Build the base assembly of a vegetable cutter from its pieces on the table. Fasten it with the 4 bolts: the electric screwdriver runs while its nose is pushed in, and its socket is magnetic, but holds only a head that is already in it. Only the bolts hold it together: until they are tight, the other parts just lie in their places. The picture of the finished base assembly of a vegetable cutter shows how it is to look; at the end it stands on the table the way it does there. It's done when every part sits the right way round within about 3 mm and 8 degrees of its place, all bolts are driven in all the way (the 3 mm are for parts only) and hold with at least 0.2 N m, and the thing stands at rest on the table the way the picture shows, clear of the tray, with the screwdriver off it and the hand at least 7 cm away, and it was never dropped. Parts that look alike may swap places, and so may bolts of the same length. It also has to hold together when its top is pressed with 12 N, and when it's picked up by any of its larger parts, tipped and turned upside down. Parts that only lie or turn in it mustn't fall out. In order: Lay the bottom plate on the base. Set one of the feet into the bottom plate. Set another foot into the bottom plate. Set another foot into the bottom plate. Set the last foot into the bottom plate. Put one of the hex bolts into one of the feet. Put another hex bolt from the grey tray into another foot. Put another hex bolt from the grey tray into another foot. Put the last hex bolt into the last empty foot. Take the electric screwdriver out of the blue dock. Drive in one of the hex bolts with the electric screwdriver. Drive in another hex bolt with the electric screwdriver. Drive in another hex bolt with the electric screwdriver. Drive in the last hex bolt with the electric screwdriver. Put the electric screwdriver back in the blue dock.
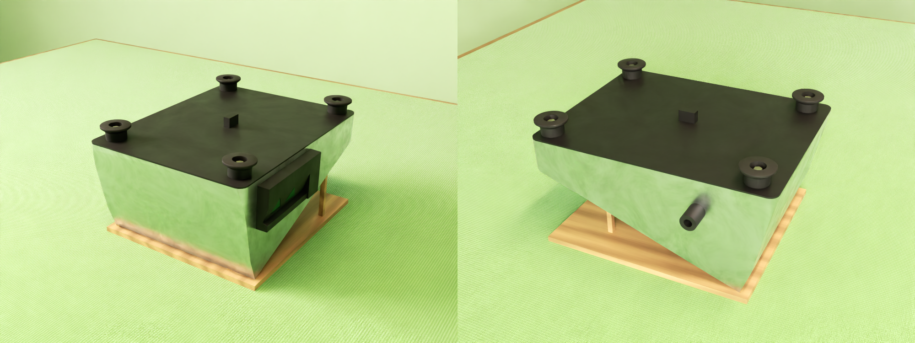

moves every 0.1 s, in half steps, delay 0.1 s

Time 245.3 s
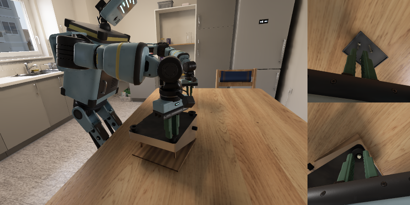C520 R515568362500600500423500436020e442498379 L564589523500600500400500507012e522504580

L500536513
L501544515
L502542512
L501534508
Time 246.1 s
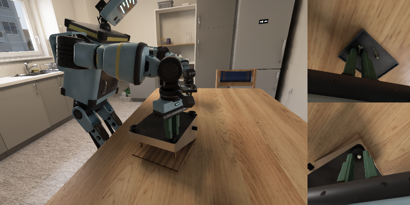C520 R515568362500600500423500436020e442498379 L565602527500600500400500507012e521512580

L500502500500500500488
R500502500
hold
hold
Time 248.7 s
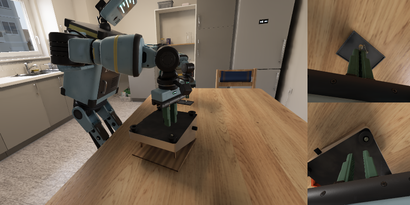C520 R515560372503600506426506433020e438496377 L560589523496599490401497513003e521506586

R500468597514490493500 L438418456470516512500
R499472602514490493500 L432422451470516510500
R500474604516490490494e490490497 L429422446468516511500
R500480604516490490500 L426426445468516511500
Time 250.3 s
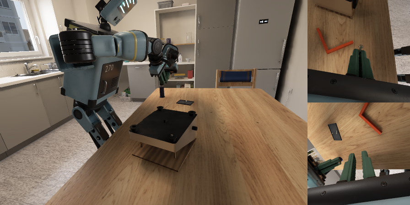C520 R515543461523584548456553428014e445495381 L519552490471574439410500543003e519503599

R502502599515492488500
R504504585511492488500
R506504568509494490500
R506506547506496494500
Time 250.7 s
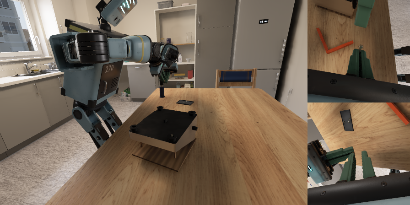C520 R516544482527577558466564431014e456497388 L519552490471574439410500543003e519503599

R503506528505498496500
R500504513
hold
hold
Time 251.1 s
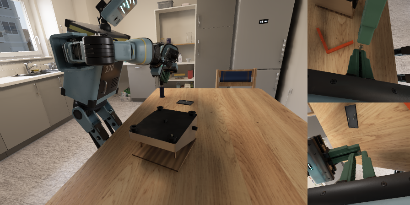C520 R517545486528575560467566432014e458498389 L519552490471574439410500543003e519503599

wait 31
R501502502
R501504502
R501506504
R504508505
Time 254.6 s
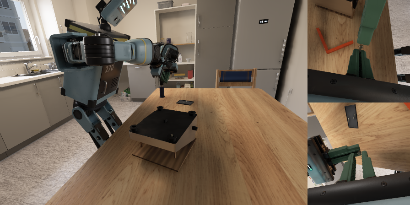C520 R517546486528575560467566432014e459498389 L519552490471574439410500543003e519503599

R505510507
R503510508
R503510508
R502508506
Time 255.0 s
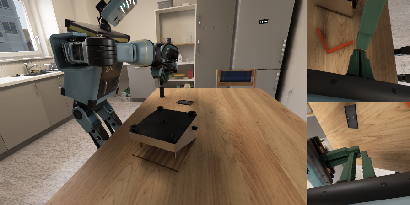C520 R518547487528575560467566432014e460499390 L519552490471574439410500543003e519503599

R501506504
hold
hold
R500500500500500500486
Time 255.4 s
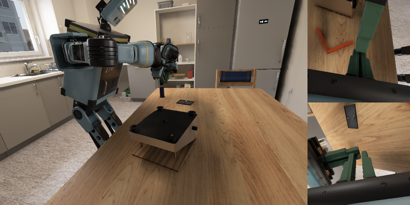C520 R518549488528575560467566432014e460500391 L519552490471574439410500543003e519503599

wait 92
L500500500500500500515
L500500500500500500509
hold
hold
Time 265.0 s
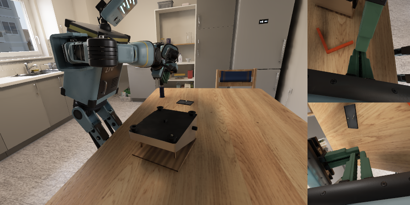C520 R518549488528575560467566432008e460500391 L519552490471574439410500543003e519503599

hold
hold
hold
L501496504
L505492509
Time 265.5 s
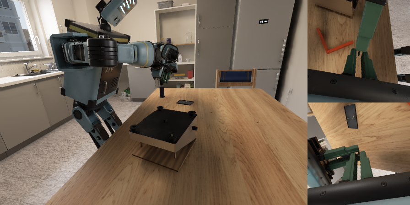C520 R518549488528575560467566432008e460500391 L519552491471574439410500543012e519503599

L511486519503498501500
R499500498 L518484528507494502500e495478517
R496500489498500501500 L526488538514490504500
R491502474494500502500 L534496543518484504500
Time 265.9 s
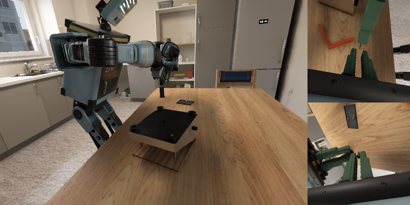C520 R518548487528576559467565432008e460500391 L523549496472577442408497539012e518499602

R484504453491500503500 L542510549523480507500
R480504435489500504500 L547520551525476506500
R474506418486500507500e450482466 L547532549527474505500e499482503
R469506405484500510500 L546536548527474503500
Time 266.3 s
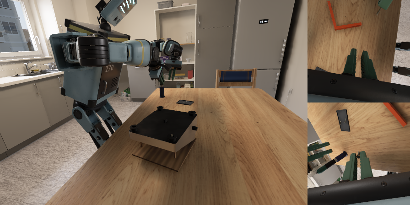C520 R514549476526580554466560428008e455499386 L531552506477584451404488524012e518497604

R465504400482500510500 L545538546527474503500
R463506400482500508500 L545542546527474503500
R466504402482500508500 L547540543525472500500
R467506399482500508500e443488475 L547544543525472500500
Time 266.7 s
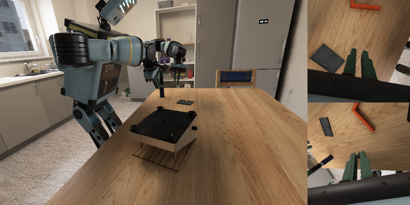C520 R507550455521588543462548421008e441496379 L541560515483592464402482502012e518495604

R469506399482500508500 L546546541525472500500e507494483
R467508397482500510500 L543548540525472498500
R467506397482500510500 L545542537523472494500
R465512398481500511500 L537554540522470497500
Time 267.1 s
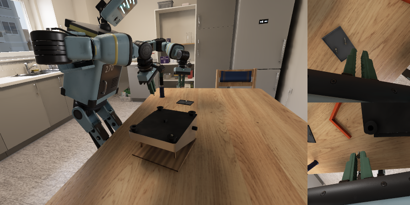C520 R499552431514594530459534415008e426494373 L552572525491598480404486475012e519495600

R467510399480500509500 L538552538521470495500
R467510399482500508500 L535552532521470493500
R467512397482500508500e454498495 L528550526519474493500
R465514398482500508500 L522544520515478495500
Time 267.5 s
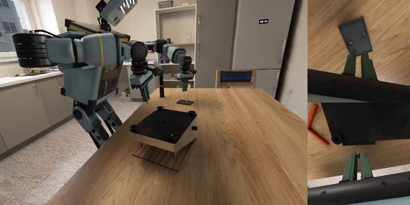C520 R491554409508598517458519412008e415495371 L559583533497600494412495454012e520498595

R466518402482500508500 L515530512511486494500
R468528407482500510500 L503528509508492497500
R474524418484500508500 L505506502
R477524434487500505500 L503502501502498499500
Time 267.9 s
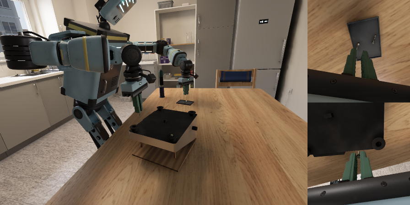C520 R485559389502600505457506410008e408496371 L561588534500600499415500447012e521500592

R484520455491500503500 L500500500
R491514474492500503500
R496508489
hold
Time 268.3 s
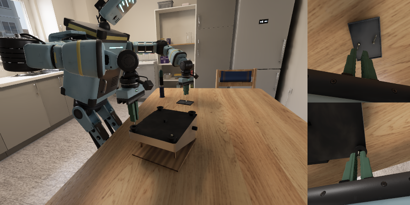C520 R482562382500600500457500410008e407497371 L561588534500600500416500446012e521500591

hold
hold
hold
hold
hold
R500500500
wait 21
R498502501
R498504501
R496506501
R494506502
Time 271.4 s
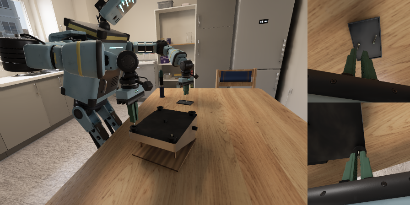C520 R482563382500600500457500410008e406497371 L561588534500600500416500446012e521500591

R492508503
R494508502
R498506501
R500504500
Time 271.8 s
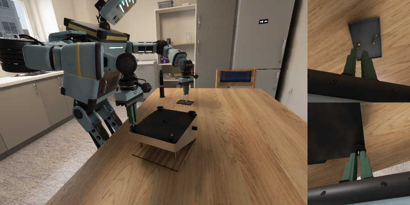C520 R481564383500600500457500410008e405497371 L561588534500600500416500446012e521500591

R500504500
R499504498
R501504497
R502504499
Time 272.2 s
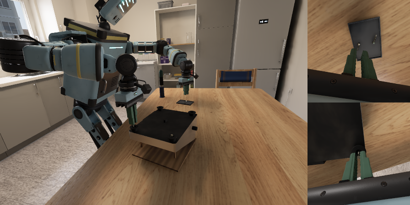C520 R481565382500600500457500410008e406497371 L561588534500600500416500446012e521500591

R500504500
R500504500
R498504501
R498504501
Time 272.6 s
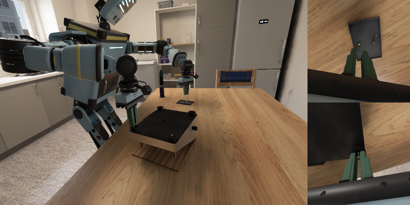C520 R481566382500600500457500410008e406497371 L561588534500600500416500446012e521500591

R500504500
R500506500
hold
R500504500
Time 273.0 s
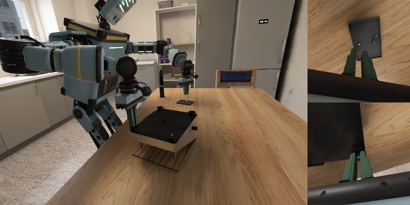C520 R481567382500600500457500410008e406498371 L561588534500600500416500446012e521500591

R500504500
R500506500
R500506500
R500504500
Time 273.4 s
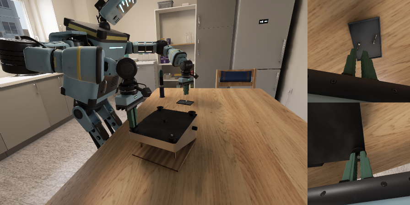C520 R481568382500600500457500410008e406498371 L561588534500600500416500446012e521500591

R500504500
R500506500
R500506500
R500508500
hold
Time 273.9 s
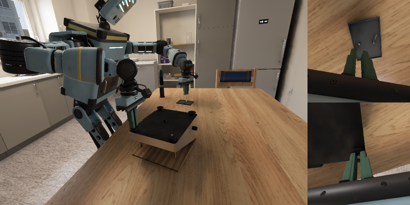C520 R481569382500600500457500410008e406498371 L561588534500600500416500446012e521500591

R500500500
hold
hold
hold
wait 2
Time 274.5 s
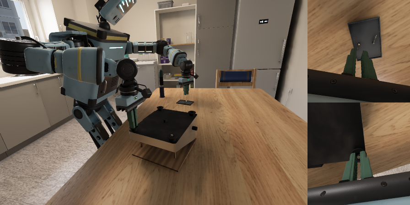C520 R481569382500600500457500410008e406498371 L561588534500600500416500446012e521500591

hold
hold
hold
hold
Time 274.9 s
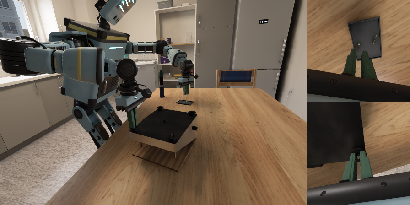C520 R481569382500600500457500410008e406498371 L561588534500600500416500446012e521500591

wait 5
R500500500500500500515
R500500500500500500512
hold
hold
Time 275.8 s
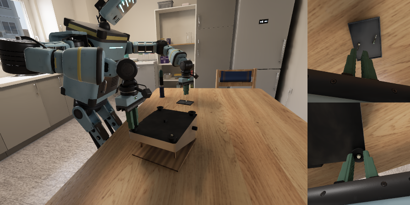C520 R481569382500600500457500410020e406498371 L561588534500600500416500446012e521500591

hold
hold
hold
hold
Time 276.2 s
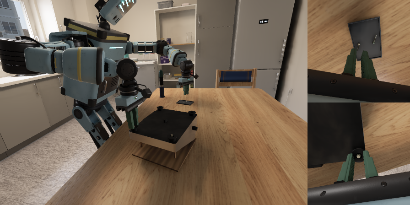C520 R481569382500600500457500410020e406498371 L561588534500600500416500446012e521500591

hold
hold
hold
hold
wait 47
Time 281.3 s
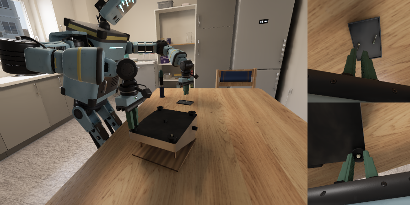C520 R481569382500600500457500410020e406498371 L561588534500600500416500446012e521500591

hold
hold
hold
hold
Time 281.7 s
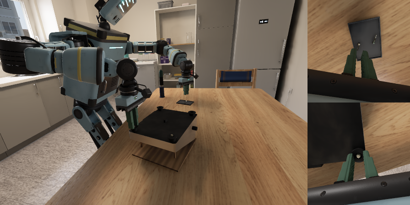C520 R481569382500600500457500410020e406498371 L561588534500600500416500446012e521500591

hold
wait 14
R501496502 L499504503501500497500
R501490504502500499500 L499508503502500495500
R505478515504500499500 L498516505506500492500
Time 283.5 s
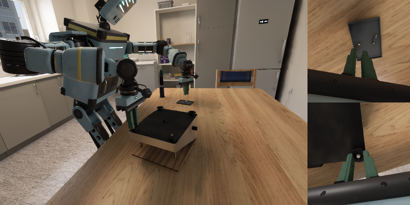C520 R481568383500600500457500410020e406498371 L561588535501600500416501446012e521500591

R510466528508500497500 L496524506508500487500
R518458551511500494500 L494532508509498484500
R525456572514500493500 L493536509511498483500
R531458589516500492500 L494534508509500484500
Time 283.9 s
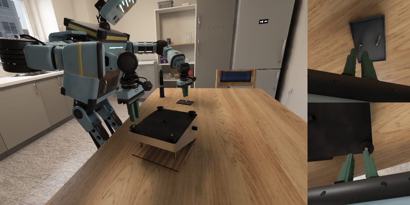C520 R484560391504600506457507410020e408497371 L560594536511599507417513446012e521501590

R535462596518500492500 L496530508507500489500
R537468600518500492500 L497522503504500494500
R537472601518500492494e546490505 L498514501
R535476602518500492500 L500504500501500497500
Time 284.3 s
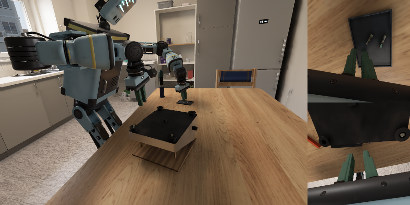C520 R490553409509598517458519411020e414496371 L559599537518598511418521447012e521503589

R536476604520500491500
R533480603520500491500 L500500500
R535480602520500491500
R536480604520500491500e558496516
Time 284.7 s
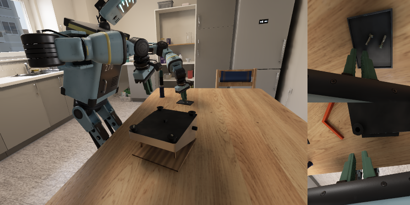C520 R498548434516593532460535416014e427496374 L559600537519598512418522447012e521503588

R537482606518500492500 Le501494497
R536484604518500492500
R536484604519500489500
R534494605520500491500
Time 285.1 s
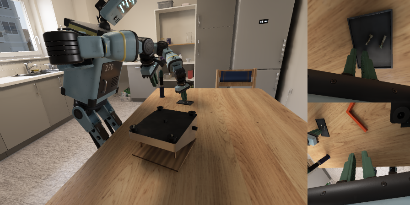C520 R505544453520588543462547421014e438495377 L559599537519598511418522447012e521502588

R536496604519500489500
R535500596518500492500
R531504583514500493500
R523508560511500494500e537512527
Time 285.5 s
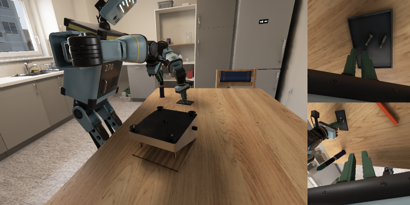C520 R513543475526580554465560428014e451498385 L559600537519598512418522447012e521502588

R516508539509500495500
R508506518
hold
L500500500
